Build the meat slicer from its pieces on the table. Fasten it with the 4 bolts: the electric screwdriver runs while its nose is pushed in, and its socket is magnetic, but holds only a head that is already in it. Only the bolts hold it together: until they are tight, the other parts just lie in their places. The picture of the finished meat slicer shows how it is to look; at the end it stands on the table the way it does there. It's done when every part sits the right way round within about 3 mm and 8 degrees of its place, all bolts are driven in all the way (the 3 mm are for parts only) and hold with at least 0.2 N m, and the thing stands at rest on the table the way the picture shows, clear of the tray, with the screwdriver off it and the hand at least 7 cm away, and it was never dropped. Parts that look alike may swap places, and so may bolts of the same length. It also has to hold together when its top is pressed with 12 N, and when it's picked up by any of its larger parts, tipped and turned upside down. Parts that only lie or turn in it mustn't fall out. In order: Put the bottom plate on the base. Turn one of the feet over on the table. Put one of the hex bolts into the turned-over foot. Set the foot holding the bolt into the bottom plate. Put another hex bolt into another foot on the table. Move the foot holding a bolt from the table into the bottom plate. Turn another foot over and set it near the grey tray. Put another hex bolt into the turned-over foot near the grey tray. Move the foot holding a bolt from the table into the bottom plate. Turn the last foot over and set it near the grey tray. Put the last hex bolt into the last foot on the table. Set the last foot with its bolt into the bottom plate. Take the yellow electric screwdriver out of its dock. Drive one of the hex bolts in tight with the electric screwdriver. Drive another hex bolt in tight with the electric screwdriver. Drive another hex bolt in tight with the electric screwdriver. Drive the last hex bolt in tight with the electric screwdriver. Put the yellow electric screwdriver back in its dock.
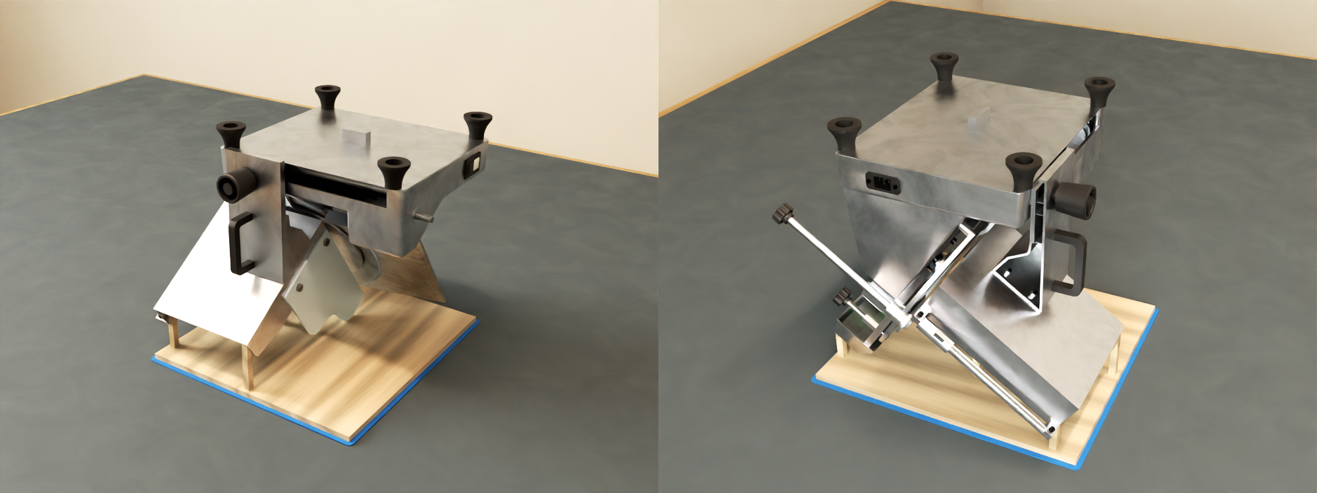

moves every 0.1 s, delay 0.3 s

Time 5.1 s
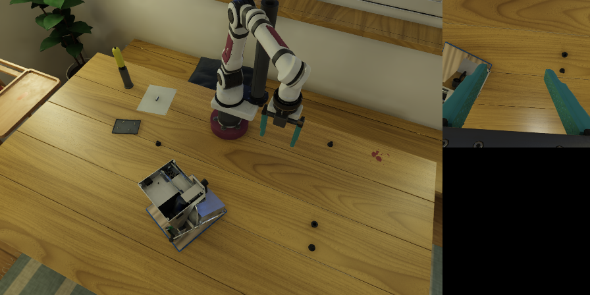C556 R540676376499600497591500459080

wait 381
R499500499
R495499498
R490498495
R483500492500499501500
R475504489
R468507487500498501500
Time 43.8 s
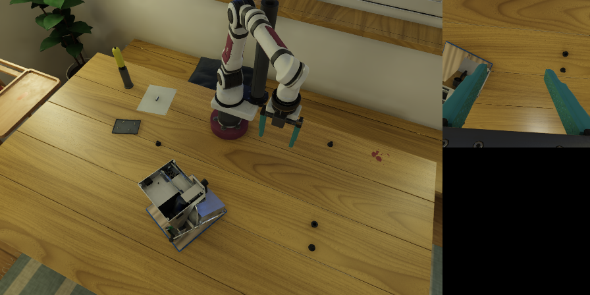C556 R539676375499600497591500459080

R462510486500498501500
R456513487501498501500
R452514489501498502500
R450514492500498502500
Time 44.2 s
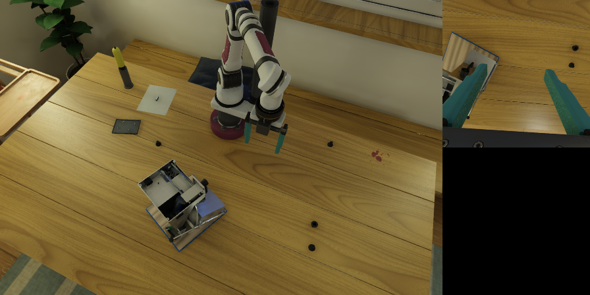C556 R527678370499600497592500462080

R450515495500498502460
R450515499501498502460
R450515502501498502460
R450516504500498501460
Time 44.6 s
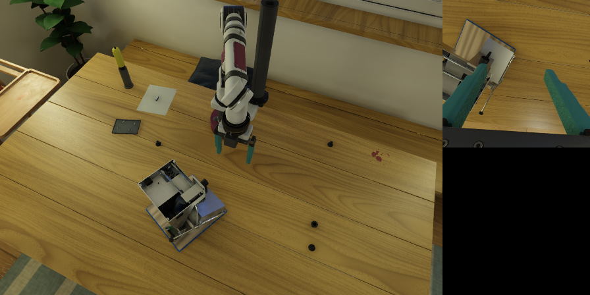C556 R506684365498600498593501464080

R451516506500498501463
R452516509501498502500
R452517513
R454517516500498501500
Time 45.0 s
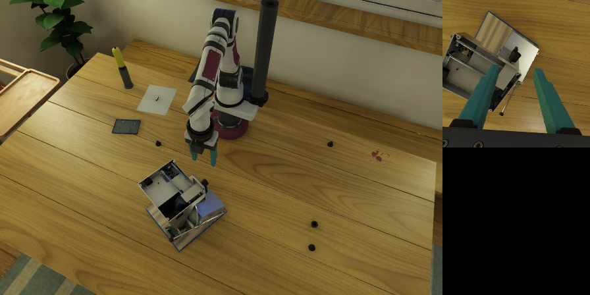C556 R487690366499600499594501467049

R456517518
R455517522501499501500
R456516525501499501500
R458516527501498501500
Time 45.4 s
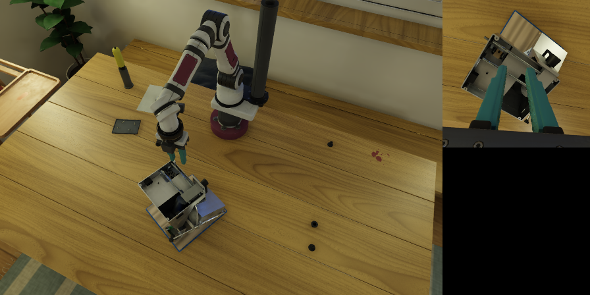C556 R464698372499600499595501470026

R460517530
R462517532500499500500
R464517534500499500500
R467517536501499501500
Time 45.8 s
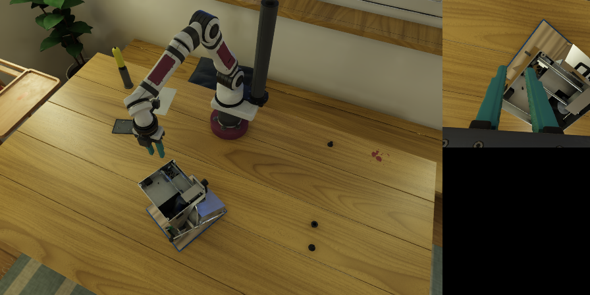C556 R445706383499600500596501472026

R469517538501499501500
R472516540
R474517542500499500500
R476517544500498500500
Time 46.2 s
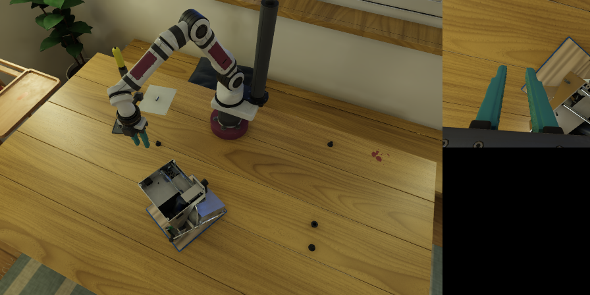C556 R431712396500600499596499473026

R479517545
R482517546
R485517547
R487516547501499500500
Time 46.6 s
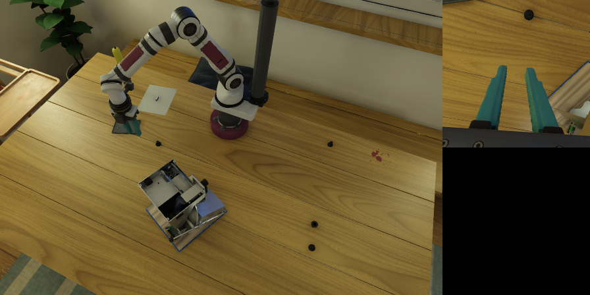C556 R418721417501600498597498475026

R490516547500499500500
R493517549
R496517549
R500517549501499501500
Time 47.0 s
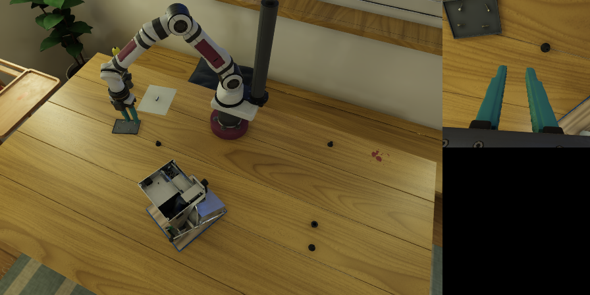C556 R412728437502600497597498476026

R503517549
R506517548500500501500
R508518548
R512518548
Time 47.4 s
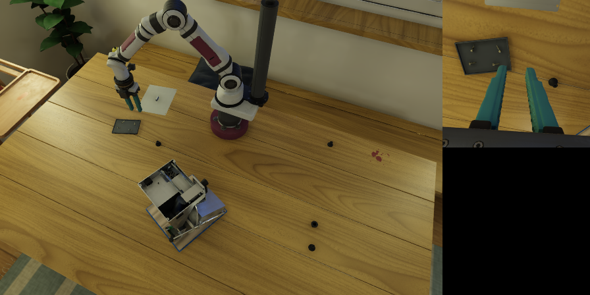C556 R410736458501600496597498477026

R515518546
R516518542
R515516536
R513514528
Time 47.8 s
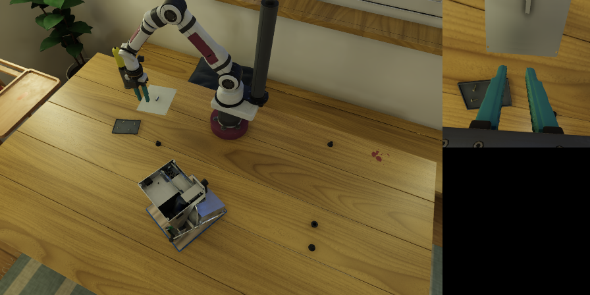C556 R414744479500600495597499477026

R510513521501500500500
R507511513
R504508507
R502504504
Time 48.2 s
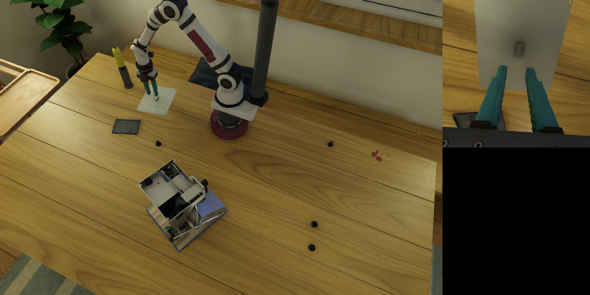C556 R420750492500600495597499477026

hold
hold
hold
hold
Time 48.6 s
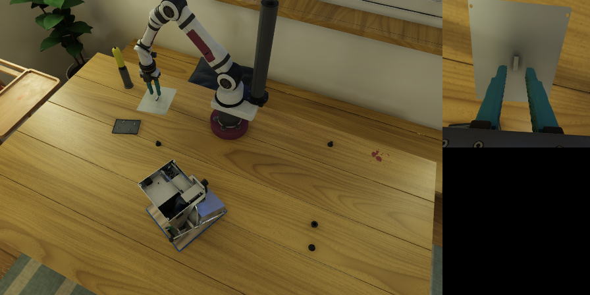C556 R422753497500600495597499476026

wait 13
R500501500
R500503500
R500505501500499500500
R500508501
R499511501
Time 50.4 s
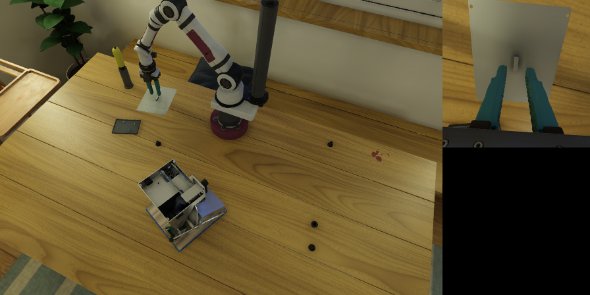C556 R422754497500600496597499477026

R499512501
R500512500
R500509500
R501507500
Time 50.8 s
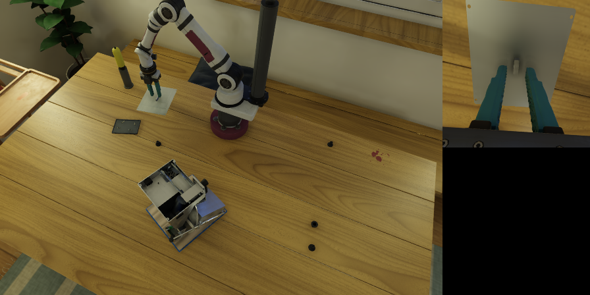C556 R422757497500600495597499477026

R500505500
R500503500
hold
hold
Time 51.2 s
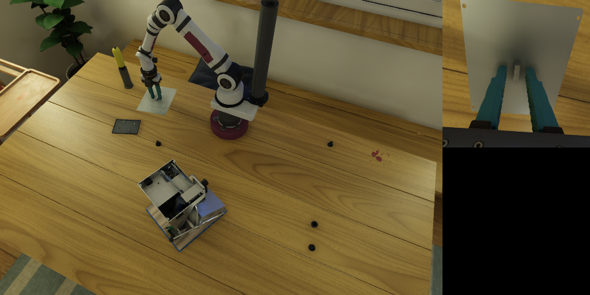C556 R422761497500600495597499477026

R500500500500500500474
hold
hold
hold
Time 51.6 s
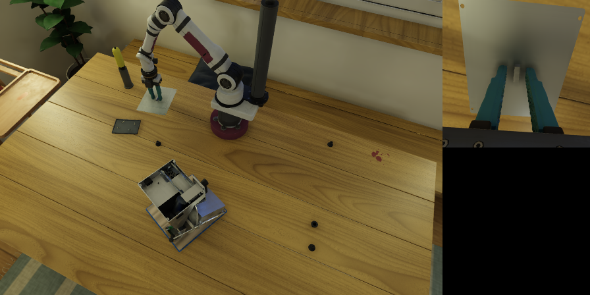C556 R422762497500600496597499477026

hold
hold
hold
hold
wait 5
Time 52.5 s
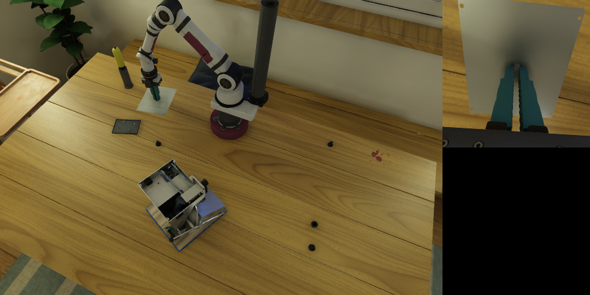C556 R422762497500600495597499477006

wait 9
R500498500
R500495500
R500492500
R499488500
R497482498500499500500
R495476495500498500500
R491472488500497500500
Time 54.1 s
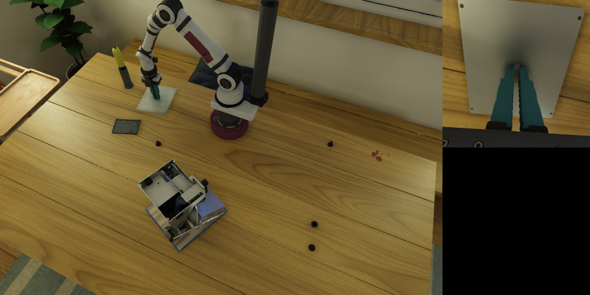C556 R422761497500600496597499477006

R487470480499495500500
R483470471499493500500
R480472465500492500500
R481475462500492499500
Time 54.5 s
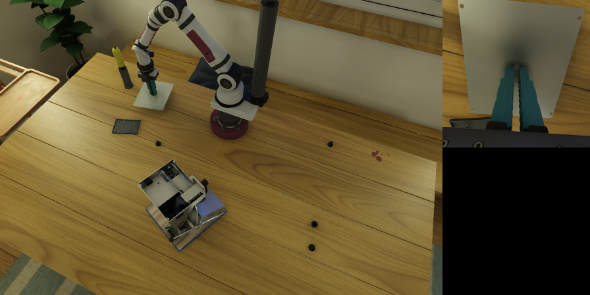C556 R419750494500600496598499480006

R483477459499491499500
R484479457499491500500
R486482456499491501500
R489483454499491500500
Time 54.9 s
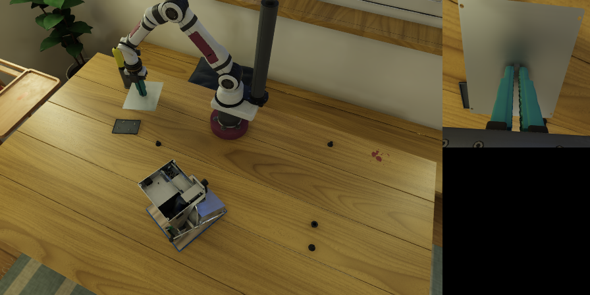C556 R412738480501600497600499491006

R491483453499491500500
R494484452499492500500
R497485451499492500500
R500485451499492500500
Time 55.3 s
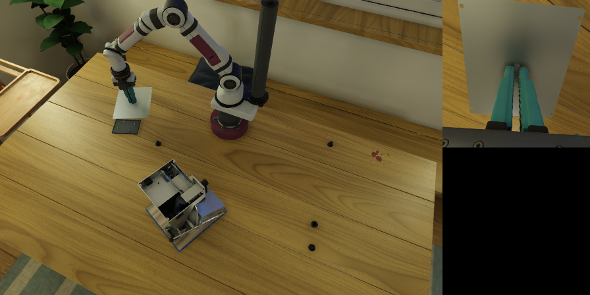C556 R407729462502600497600498505006

R502486451499491500500
R505487451499491500500
R507488452499492500500
R510488453498492500500
